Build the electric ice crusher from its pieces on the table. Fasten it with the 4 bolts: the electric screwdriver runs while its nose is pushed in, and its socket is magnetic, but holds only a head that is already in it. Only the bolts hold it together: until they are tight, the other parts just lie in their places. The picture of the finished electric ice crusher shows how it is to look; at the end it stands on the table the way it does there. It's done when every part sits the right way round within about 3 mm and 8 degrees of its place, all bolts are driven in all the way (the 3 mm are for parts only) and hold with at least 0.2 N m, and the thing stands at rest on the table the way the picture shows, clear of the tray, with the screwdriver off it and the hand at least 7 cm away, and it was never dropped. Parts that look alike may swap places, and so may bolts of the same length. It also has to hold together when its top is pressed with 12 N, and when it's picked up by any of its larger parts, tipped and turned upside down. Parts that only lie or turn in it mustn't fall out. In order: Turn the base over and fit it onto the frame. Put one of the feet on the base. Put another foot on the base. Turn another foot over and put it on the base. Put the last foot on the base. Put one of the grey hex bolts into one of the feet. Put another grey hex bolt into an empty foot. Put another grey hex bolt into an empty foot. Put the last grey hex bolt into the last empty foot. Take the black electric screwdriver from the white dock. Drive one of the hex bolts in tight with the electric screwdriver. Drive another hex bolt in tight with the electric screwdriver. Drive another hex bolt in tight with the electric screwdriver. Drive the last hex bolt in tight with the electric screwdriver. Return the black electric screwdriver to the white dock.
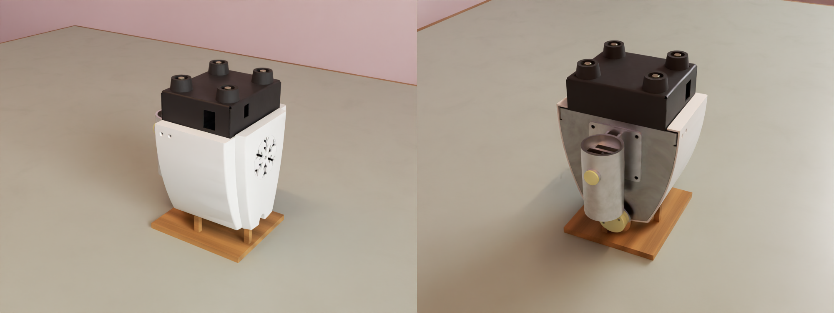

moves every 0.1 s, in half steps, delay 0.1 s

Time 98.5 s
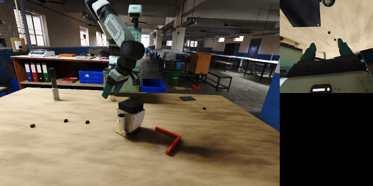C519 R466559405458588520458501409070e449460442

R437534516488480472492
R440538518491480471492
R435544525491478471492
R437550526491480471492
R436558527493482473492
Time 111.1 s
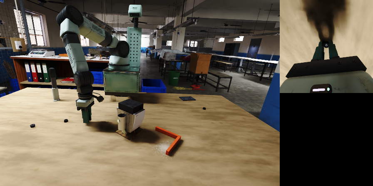C519 R434601417500600500491500400019e409473453

R514430491502496501500
R523420485503494500500
R534410477501488498500
R544410470500484500500
R556418464500480500500
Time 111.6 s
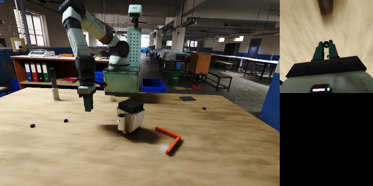C519 R441579412500600500499500400019e412460459

R567426459500478500500
R574434460500476500500
R581444460500474500500
R589456458500470500500
R595466460500470500500
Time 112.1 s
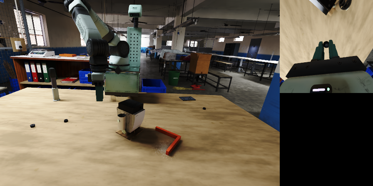C519 R461563402500600500522500402019e421457455

R596474463500472500500
R593478466500472500500
R594488472500474500500
R587500482500478500500
R574512487498482499500
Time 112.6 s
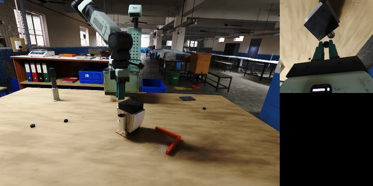C519 R485559394499600500544501410019e434462444

R557520489498488499500
R536520494500494500500
R520516500
hold
R503502500
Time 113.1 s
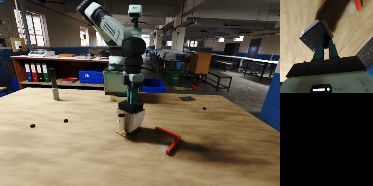C519 R494563393499600500550501413019e440466440

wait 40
R500502500
R500506500
R501512498
R501514498
R501512498
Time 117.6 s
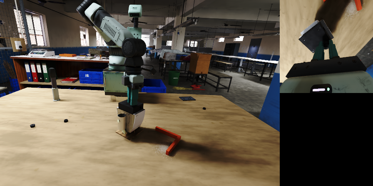C519 R495564392499600500550500413019e441467439

hold
R500502500
hold
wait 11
R500502500
hold
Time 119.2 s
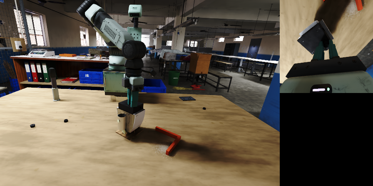C519 R495566392499600500550500413019e441468439

R500502500
R500502500
hold
R500502500
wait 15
R500502500500500500514
R500502500500500500510
hold
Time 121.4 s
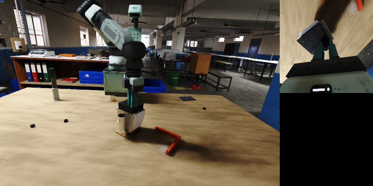C519 R495566392499600500550500413021e441468439

hold
hold
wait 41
R500498500
R500494500
R500488500
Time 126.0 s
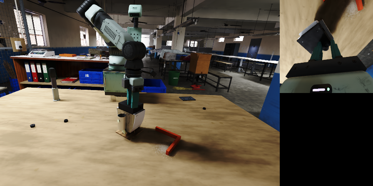C519 R495566392499600500550500413029e441468439

R497478500
R488468499
R474462498
R457464501
R439468503500502500500
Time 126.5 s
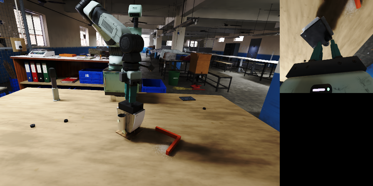C519 R490558392499600500550500413029e437463443

R423476501500504500504
R408490500501506498500
R397504502501506498503
R394512507500506500500
R396518511500506500500
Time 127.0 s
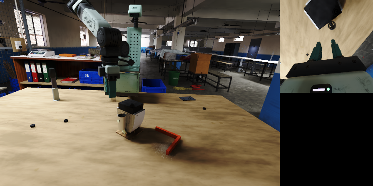C519 R466556393500600500546500411032e422460452

R398524515500506500500
R396530521500506500503
R398530525500506500500
R398530528500506500500
R405532532500506500500
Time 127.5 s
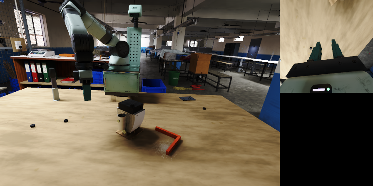C519 R439563398501600500541500409035e408462461

R407538539
R415544542500504500500
R418548545500506500500
R427550543500506500500
R431558544
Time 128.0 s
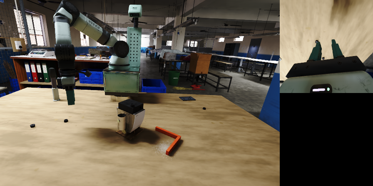C519 R419573408501600500537499407035e398465469

R439564540499504502500
R451566534
R463562527502502501500
R474552518
R484538508
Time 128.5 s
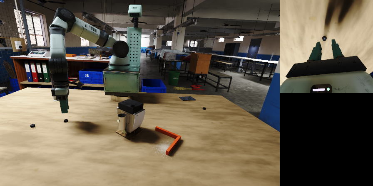C519 R405591417501600500535500406035e390475474

R492524504
R497512500
R500504500
hold
hold
hold
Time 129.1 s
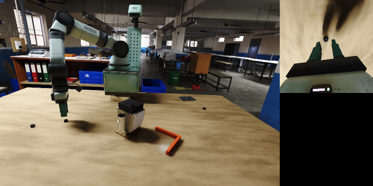C519 R404594418500600500535500406035e389477473

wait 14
R500504500
R500508500500502500503
R500516500
R500522503500500500496
R500528503500500500500
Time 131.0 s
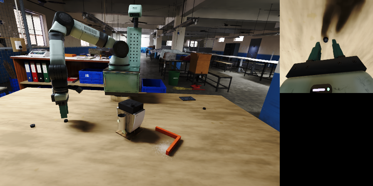C519 R404597418500600500534500406038e389479472

R500532503
R500528500497502500496
R500522500
R499514502500500500500
R500508500500500500495
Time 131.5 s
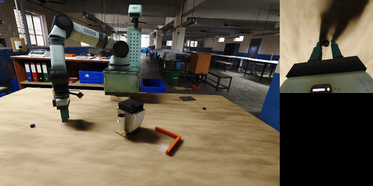C519 R404604418500600500533499406032e388483470

R500504500500500500500
R500502500500500500495
hold
R500500500500500500495
hold
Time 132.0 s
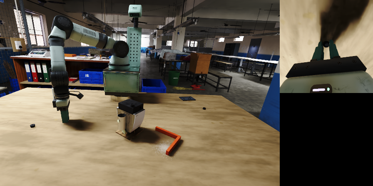C519 R404604418500600500533499406020e388483470

R500500500500500500495
hold
hold
hold
hold
hold
hold
hold
Re511490488
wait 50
R500496500
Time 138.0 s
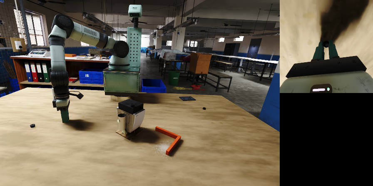C519 R404604418500600500533499406019e390482468

R500488500
R504472498
R508452496500498500500
R515434489500494500500
R526424484500490500500
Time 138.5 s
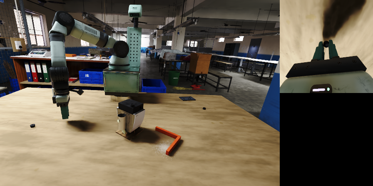C519 R406595417500600499535499406019e391476471

R541420478502486501500
R554422470501480498500
R567428465501472498500
R577432462500468500500
R584442462500464500500
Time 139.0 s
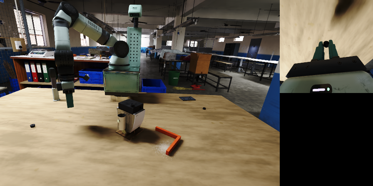C519 R418577411500600500551500414019e396467470

R583452464500462500500
R586458463500462500500
R588460467500462500500
R590464474500462500500
R592470478500462500500
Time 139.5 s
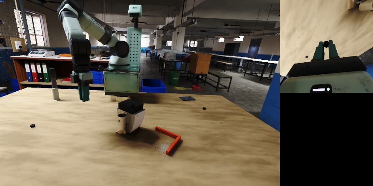C519 R443564401500600500579500439019e408462461

R595476482501462498500
R598474487501460498500
R596476493500462500500
R597482496500462500500
R600490498500462500500
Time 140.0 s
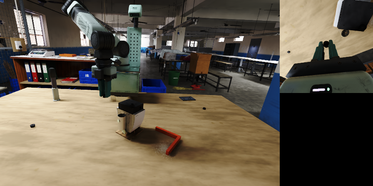C519 R468558398500600500595500470019e419463452

R606494503498462499500
R603502508498464499500
R601508514500466500500
R591514514500472500500
R573518511500480500500
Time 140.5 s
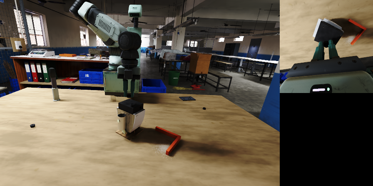C519 R495558400500600500600500501019e433466442

R550520509500486500500
R531518508
R516514505
R506506502501500498500
hold
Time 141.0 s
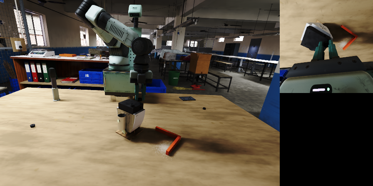C519 R503562402500600500600500507019e438469439

R500500500
hold
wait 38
R500504500499500502500
R500508500498500503500
R497514500499498504500
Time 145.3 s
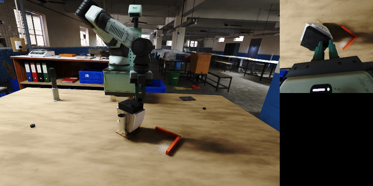C519 R503563402499600500600501507019e439469439

R497514500499498504500
R500510500
R500504500499500502500
R500502500
hold
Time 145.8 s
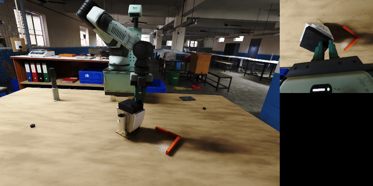C519 R503565402497600499600503508019e440470438

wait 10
R500502500
hold
R500502500
hold
R500502500
hold
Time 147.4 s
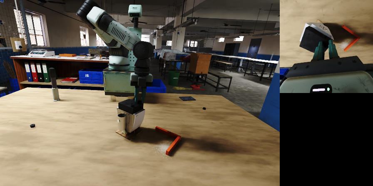C519 R503566402497600499600503508019e440470438

R500502500
R500502500
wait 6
Re508490503
hold
hold
hold
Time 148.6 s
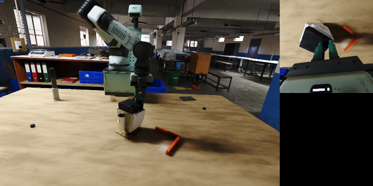C519 R503566402497600499600503508019e441469438

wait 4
R500502500500500500515
R500502500500500500510
hold
hold
hold
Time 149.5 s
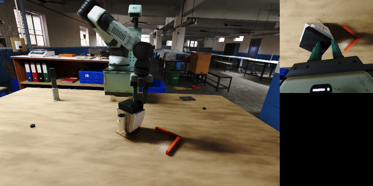C519 R503566402497600499600503508029e441469438

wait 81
R499496502
R499490502
R494478501497502500500
R488470499
R481464496492506501500
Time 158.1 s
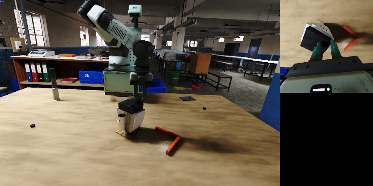C519 R502563402497600498600503507029e440466440

R472464494487512501500
R460470493483518500500
R447476491478522499500
R443484491478526496500
R444492492477528494500
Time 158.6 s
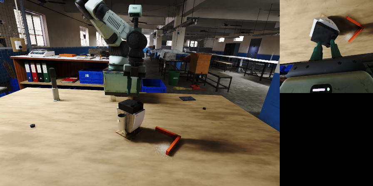C519 R492555400496599484600503492029e435455450

R444498492480530490500
R446500493481530489500
R447502491482530487500
R447500494482530484505
R447502494484532481500
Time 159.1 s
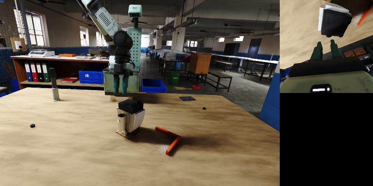C519 R478555398499595468594490466029e429447459

R446504496487530481500
R448504497490530480500
R450504498491530479500
R455504497489530477500
R456504496490530476500
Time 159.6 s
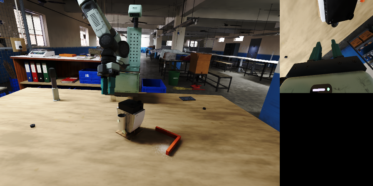C519 R464556397506590457577469445034e422445466

R455504497493528475500
R452504498496528475500e438524527
R454506499496528475500
R455508497494528474500
R457508498496526472500
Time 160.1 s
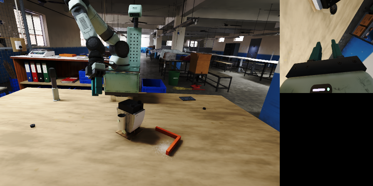C519 R453557397513585450551451430034e407452474

R457510498498524472504
R457512498500524473500
R454514499501526471500
R452512498499526470500
R450510498501524471500e460532535
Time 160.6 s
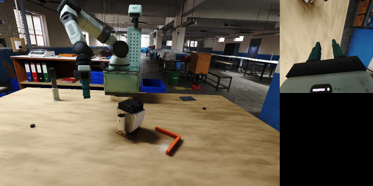C519 R442560396522581445523441422038e396459480

R450510498501524471500
R448516497504524471500
R447520498505522469500
R444516499505522469503
R440512498505522469500
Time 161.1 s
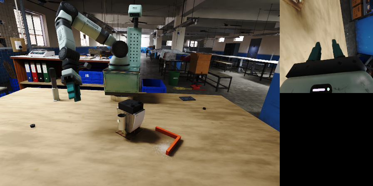C519 R428564396532575441486442419038e396458481

R441514499508520469500
R438516500509520470495
R433518504509520470500
R430520508512520469500
R427526509514520471500
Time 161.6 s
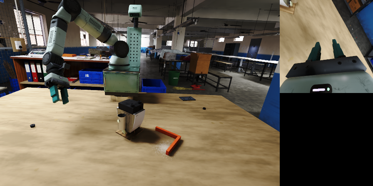C519 R413568396540569440459455421036e398459476

R424532509517520473500
R419538510519518474500
R411540510520518475500
R411544510521520478500
R413554511520518482500
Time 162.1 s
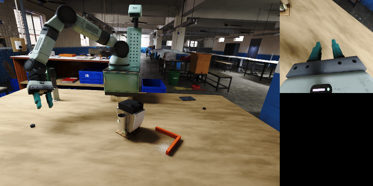C519 R389577399548568444436483425036e392474470

R416562513518516486500
R433560511513514492500
R450552511510512497500
R471538506506506499500
R482524504503504500500
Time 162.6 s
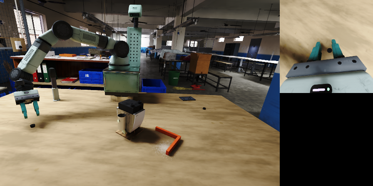C519 R372591402547571447426499433036e387491467

R493512503
hold
hold
hold
hold
hold
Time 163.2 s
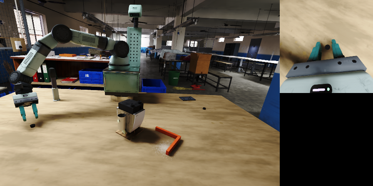C519 R371594402547571447425500434036e387492468

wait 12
R500502500
R501508498
R501518498500500500503
R501528498
R501530498498500499496
R501530498500500497495
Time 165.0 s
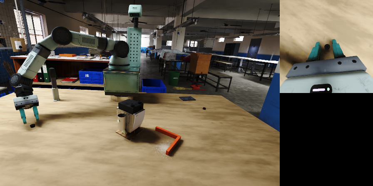C519 R371598402547571447425500433039e387495467

R500522500
R500514500
R500508500499500502495
hold
hold
